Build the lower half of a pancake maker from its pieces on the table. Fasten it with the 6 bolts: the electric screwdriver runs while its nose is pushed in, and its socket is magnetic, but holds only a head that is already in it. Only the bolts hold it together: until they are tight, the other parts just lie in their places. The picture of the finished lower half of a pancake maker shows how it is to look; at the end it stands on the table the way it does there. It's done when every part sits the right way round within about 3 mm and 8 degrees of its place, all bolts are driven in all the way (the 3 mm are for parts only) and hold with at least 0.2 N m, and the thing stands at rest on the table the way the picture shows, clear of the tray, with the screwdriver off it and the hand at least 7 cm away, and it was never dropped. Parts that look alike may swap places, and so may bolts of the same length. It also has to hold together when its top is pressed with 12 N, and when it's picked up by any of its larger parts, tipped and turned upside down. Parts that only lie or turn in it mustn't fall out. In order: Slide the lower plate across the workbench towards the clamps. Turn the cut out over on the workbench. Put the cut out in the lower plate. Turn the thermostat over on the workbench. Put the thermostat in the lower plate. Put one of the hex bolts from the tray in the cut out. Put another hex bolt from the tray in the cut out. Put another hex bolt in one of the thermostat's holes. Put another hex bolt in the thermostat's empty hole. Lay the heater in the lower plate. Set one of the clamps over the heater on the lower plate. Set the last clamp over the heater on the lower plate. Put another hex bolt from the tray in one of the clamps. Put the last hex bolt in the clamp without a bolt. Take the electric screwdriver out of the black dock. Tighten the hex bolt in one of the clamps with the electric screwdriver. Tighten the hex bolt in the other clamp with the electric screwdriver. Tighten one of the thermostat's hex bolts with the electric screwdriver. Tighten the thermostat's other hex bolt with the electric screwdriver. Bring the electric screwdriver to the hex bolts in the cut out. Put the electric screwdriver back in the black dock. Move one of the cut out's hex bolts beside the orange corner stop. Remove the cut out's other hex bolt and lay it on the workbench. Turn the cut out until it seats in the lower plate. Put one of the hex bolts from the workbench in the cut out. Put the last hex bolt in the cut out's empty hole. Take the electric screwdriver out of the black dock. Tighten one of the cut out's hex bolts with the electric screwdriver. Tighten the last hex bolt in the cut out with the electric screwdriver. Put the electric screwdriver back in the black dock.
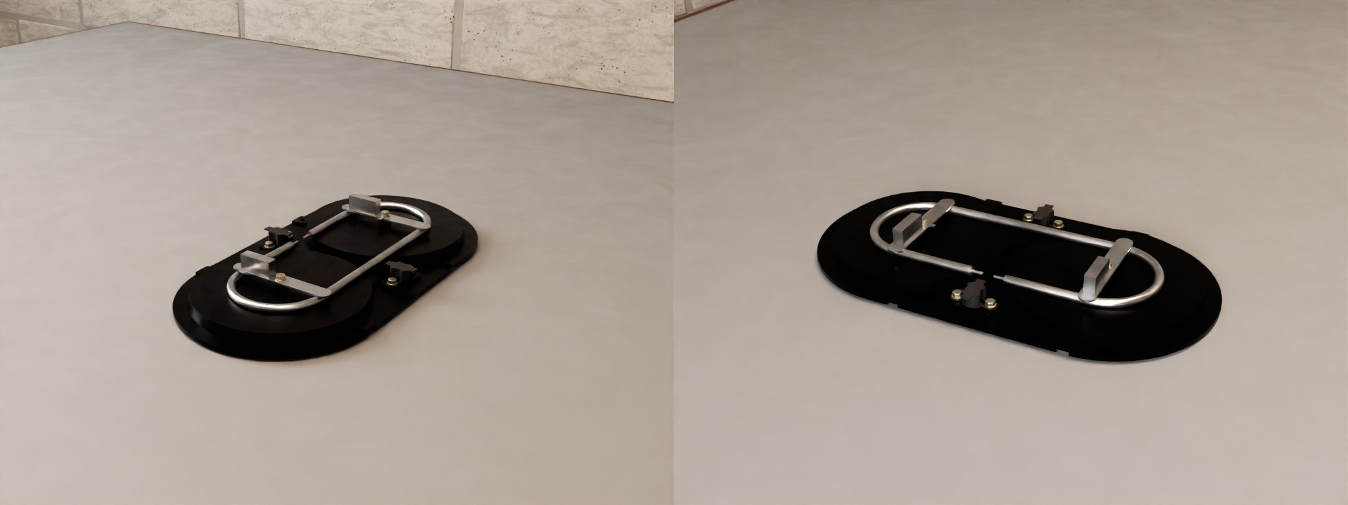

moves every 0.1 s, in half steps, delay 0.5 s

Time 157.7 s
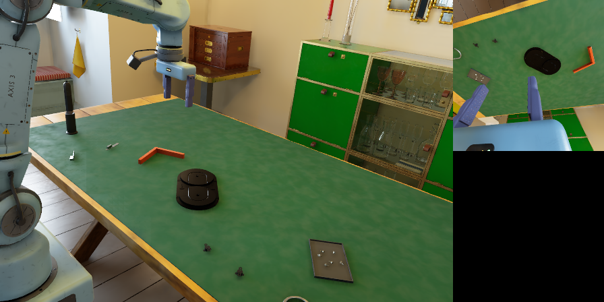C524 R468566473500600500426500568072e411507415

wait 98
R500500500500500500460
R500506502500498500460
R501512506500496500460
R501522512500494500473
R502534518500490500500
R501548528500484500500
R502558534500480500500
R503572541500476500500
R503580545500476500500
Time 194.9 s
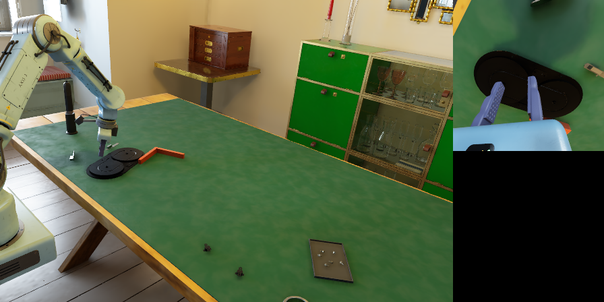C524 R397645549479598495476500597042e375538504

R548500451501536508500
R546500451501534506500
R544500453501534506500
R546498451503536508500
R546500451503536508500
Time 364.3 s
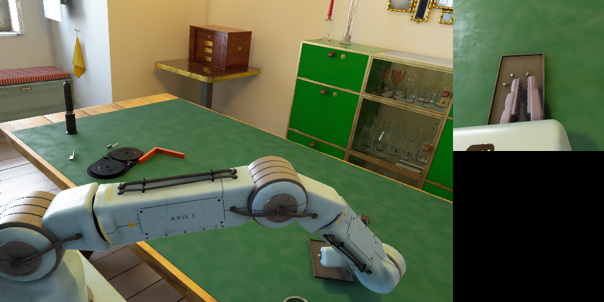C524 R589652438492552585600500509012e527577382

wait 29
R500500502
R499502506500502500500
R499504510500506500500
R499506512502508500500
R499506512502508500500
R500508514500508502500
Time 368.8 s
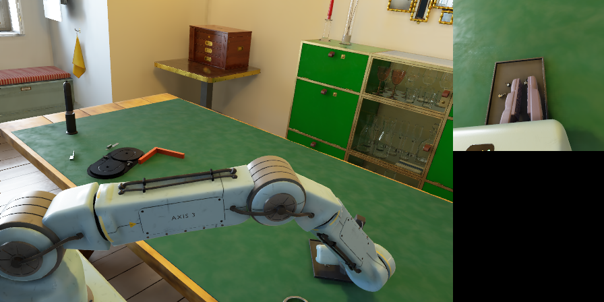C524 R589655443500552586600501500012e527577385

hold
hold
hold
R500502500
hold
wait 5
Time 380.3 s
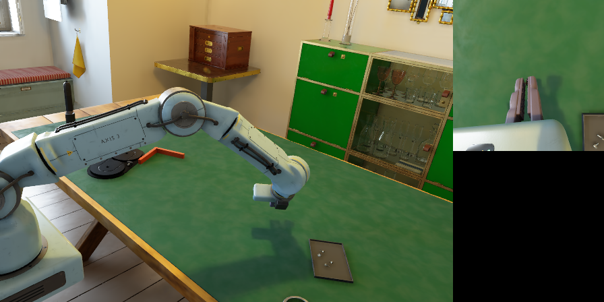C524 R548645480499582557600501500006e479561438

R416500551483504504500
R414500551483504506500
R412502550483504506500
R412500548483502506500
R414500549483504506500
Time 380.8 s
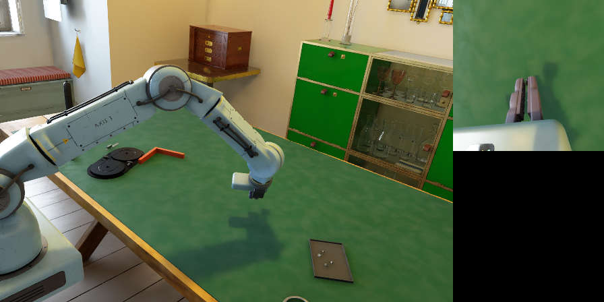C524 R529645491498589546600504496006e467550451

R416500549483504506500
R416502551483504508500
R416500551485506508500
R414500553485504506500
R414500553485504506500
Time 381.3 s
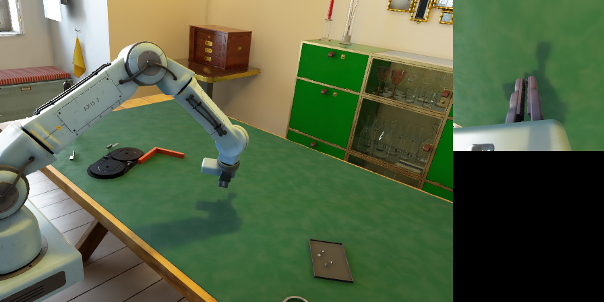C524 R506645504495595532599508492006e450543467

R416502551483506508500
R416502551483506508500
R414502551485504506500
R414500551485504506500
R414502551485506508500
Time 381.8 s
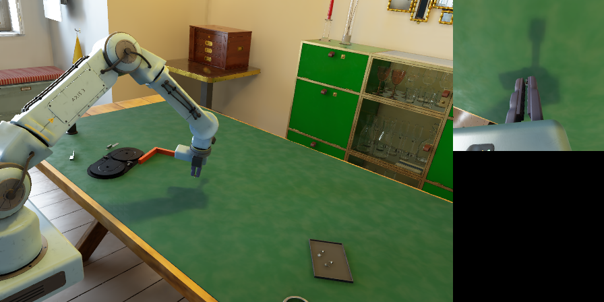C524 R482645519489598518598513486006e431543480

R416502551485506508500
R414500551485506508500
R412500550485506510500
R416500551487506509500
R416500551487506509500
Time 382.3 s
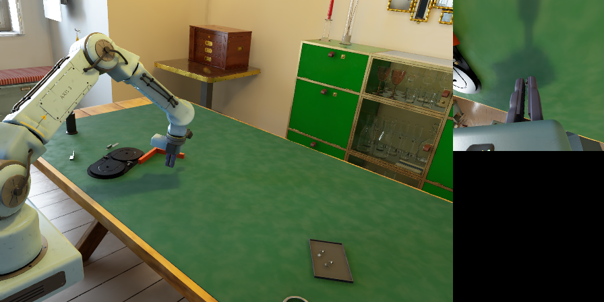C524 R460645531484599505596517479006e417546488

R424506546487504509500
R442518536489504507500
R461528524493504505500
R481532512
R494530503
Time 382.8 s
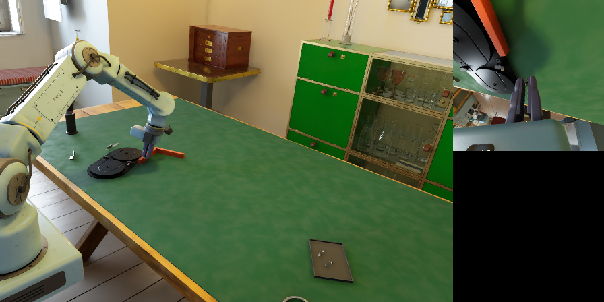C524 R434645546475596491593521470006e402555496

R498522502
R500512500
hold
hold
hold
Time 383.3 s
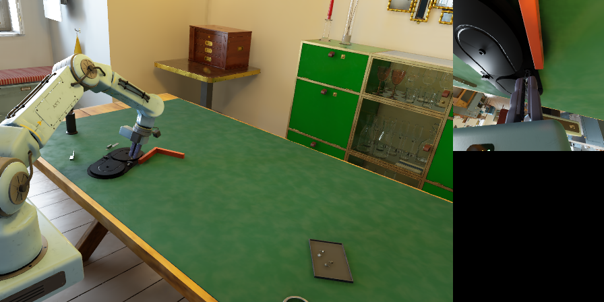C524 R425651552471595486591523466006e400563500

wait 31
R500502500
R500504498
R498506498
R498506500
R498506502
hold
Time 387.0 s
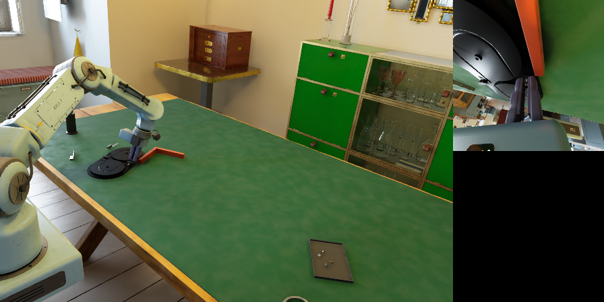C524 R424653552471595486591523466006e400565500

hold
R500506500
hold
hold
hold
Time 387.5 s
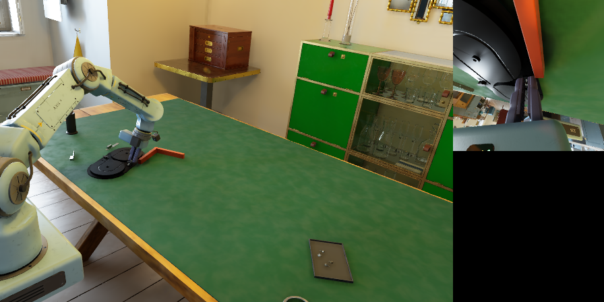C524 R424654552471595486591523466006e399565500

hold
R500504500
R502504502
hold
hold
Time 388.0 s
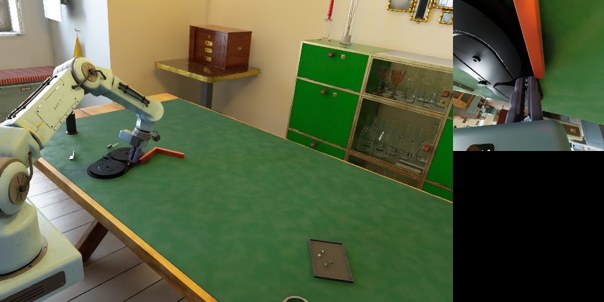C524 R424654552471595486591523466006e400565500

hold
hold
hold
hold
hold
